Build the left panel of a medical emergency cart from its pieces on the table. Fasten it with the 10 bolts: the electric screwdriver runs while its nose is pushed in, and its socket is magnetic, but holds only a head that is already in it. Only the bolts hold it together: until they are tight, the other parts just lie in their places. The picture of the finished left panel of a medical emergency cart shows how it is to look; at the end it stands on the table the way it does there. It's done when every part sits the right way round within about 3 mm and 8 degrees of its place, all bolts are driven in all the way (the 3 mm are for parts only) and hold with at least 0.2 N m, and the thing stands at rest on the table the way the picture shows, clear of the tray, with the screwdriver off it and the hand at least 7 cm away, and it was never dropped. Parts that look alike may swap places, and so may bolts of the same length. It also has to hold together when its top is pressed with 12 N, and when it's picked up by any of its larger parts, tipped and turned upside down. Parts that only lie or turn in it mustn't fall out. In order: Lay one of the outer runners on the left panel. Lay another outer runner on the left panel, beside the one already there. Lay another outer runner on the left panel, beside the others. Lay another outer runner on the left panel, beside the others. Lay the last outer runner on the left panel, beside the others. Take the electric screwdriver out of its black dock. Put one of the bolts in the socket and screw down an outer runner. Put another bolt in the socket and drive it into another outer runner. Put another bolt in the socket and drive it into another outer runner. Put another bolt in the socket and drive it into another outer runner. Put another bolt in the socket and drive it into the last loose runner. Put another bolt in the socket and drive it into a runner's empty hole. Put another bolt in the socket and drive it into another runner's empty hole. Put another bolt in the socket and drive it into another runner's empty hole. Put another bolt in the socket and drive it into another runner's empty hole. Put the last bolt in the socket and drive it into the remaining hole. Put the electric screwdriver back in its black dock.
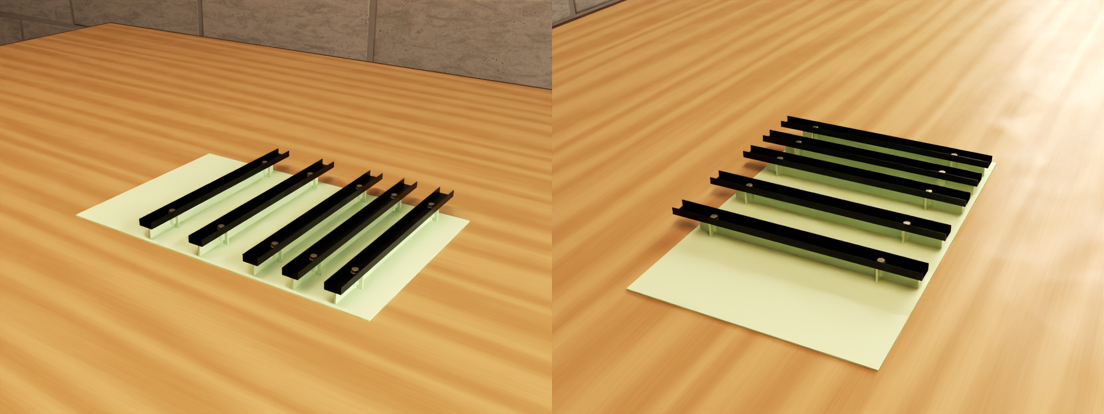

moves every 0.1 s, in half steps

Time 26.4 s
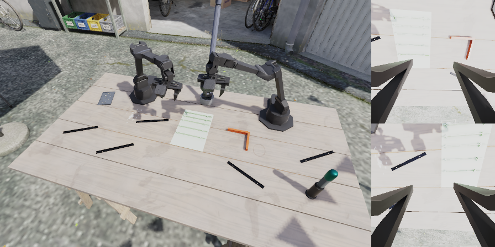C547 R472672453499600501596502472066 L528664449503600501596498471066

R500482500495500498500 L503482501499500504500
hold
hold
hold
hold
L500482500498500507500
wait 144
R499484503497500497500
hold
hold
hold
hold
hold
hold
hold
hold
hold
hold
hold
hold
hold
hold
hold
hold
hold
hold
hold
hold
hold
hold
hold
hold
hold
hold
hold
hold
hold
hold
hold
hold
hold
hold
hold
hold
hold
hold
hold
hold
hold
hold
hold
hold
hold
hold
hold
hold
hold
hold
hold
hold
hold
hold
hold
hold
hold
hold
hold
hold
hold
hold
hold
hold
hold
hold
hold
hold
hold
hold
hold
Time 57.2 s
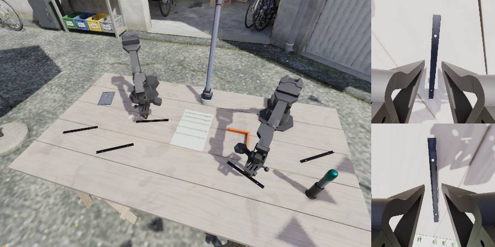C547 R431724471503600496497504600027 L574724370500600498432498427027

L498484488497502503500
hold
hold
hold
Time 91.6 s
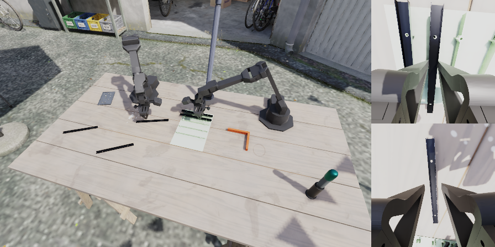C547 R430725471503600497497503600027 L514731474499600499472499404013

hold
hold
hold
L495488498
L494478500500502506500
L492468501
L492464503501502508500
L492466503
L495476504500502506500
L495486504501502504500
L495488504
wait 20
L496488501499500503515
L496488501499500503511
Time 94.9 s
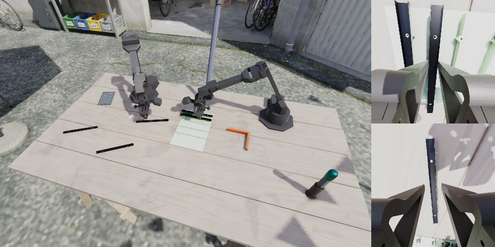C547 R430725471503600497497503600027 L514731474499600499471499404018

hold
L495488504501500504500
hold
hold
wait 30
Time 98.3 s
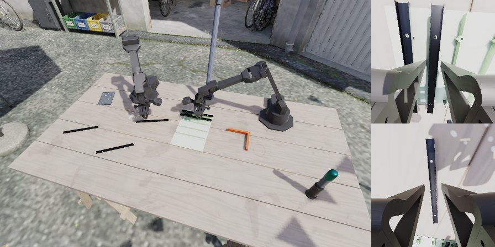C547 R430725471503600497497503600027 L514731474499600500471499404024

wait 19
R502494495 L491478499500500506500
R502496499 L485462494500500511500
R502504499 L483454493
R503516501 L483448493
R504530501 L483438493
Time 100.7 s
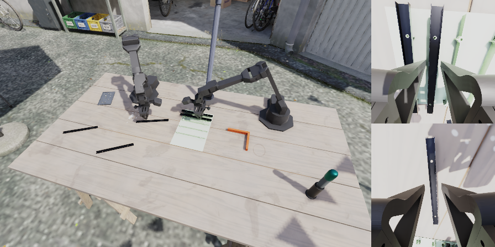C547 R430726471503600496497504600027 L514730474499600499471499404024

R504540501 L481430494500500513500
R504540499498500501500 L481424494
R504530499 L482420491
R504520499 L485422493
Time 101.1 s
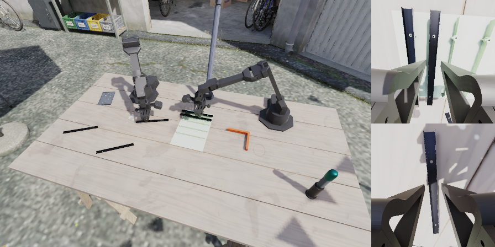C547 R430732471503600496497504600027 L514725474499600499471499404024

L485426493
hold
hold
L486452496
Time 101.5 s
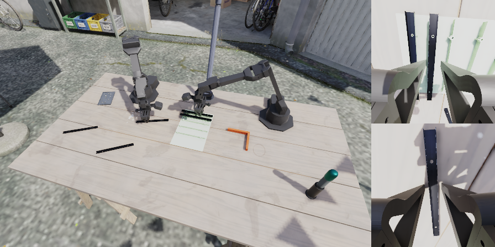C547 R430733471503600496497504600027 L514722474499600499472499404024

R503498501497500499496
hold
R502498499497500499496
hold
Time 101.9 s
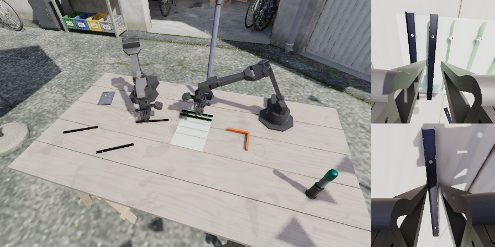C547 R430733471503600496497504600019 L514722474499600499472499404024

R504496499499500498496
hold
R502496499500500500496
R501496497
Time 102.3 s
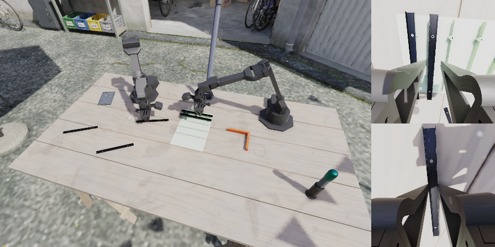C547 R430733472503600496498504600014 L514722474498600499472499404024

hold
R501496497498500501496
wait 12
R502494495 L486458496
R503488490496500499500 L490462495501498510500
R506482485493500498500 L495466491501496508531
R506476485 L500468483505492507500
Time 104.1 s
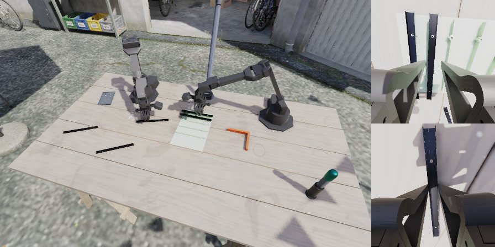C547 R430733472503600496498504600014 L514722473498600500472499404031

R507468485 L508468470506484506500
R511454483 L522468448514470504500
R518442485492502496500 L535466424520454504500
R537432489492506496500 L551468402527440503500
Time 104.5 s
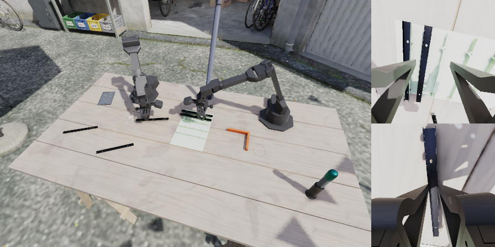C547 R431729472503600496498504600014 L518722466500600507487507401055

R557426495494510496500 L565470388532428501500
R585430502496514495500 L574470385535420503500
R606438508498518494500 L581470387537416504500
R621444507498520494500 L582464393540412505500
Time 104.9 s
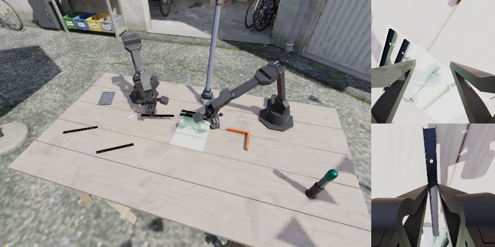C547 R443721474504600497509503600014 L531721448495597526530526408055

R630446502498518494500 L583460399541408507500
R635454491498516494500 L587458402542404506500
R638464482498514494500 L590458405543400508500
R639472475498514494500 L594456410544396512500
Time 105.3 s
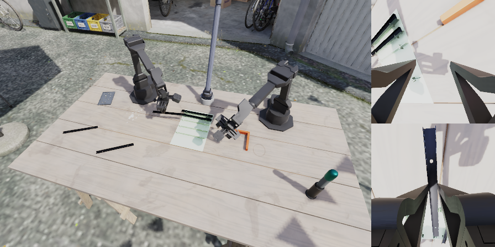C547 R463716473505600497519502598014 L545718432477588541570544445055

R643476474498514494500 L599452413543394515500
R646482477499514496500 L601450414544390517500
R645486484499512496500 L602448416543388519500
R637496491498510494500 L603450420544386523500
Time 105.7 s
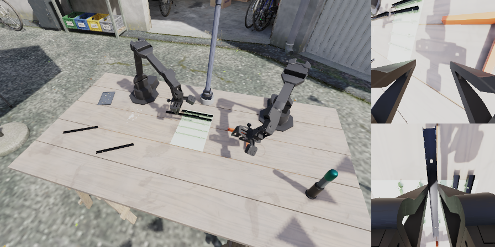C547 R485716470505600498527501596014 L562713419446575539583556506055

R622504498498508494500 L607450423543386525500
R599514499498508494500 L611450423541386528500
R574518500 L615452424540386530500
R547520501499504496500 L615456422536388532500
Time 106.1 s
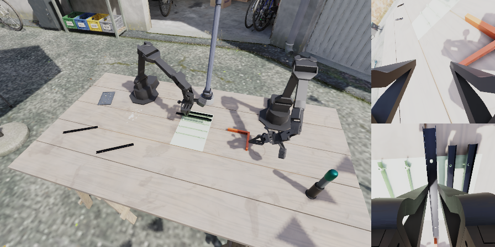C547 R498720471505600498530500595014 L580708407420559513552556565055

R527518499 L612462419533392533500
R516508497499502496500 L604466409528400533500
L595466397526408533500
L594466387522416533500
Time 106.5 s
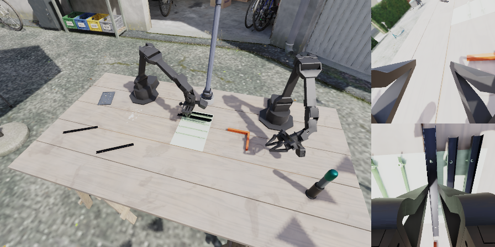C547 R500724471505600499531500595014 L597704392415546476499546589055

L597468384521420531500
L602472386519424531500
L607472389517426532500
L616472396514430533500
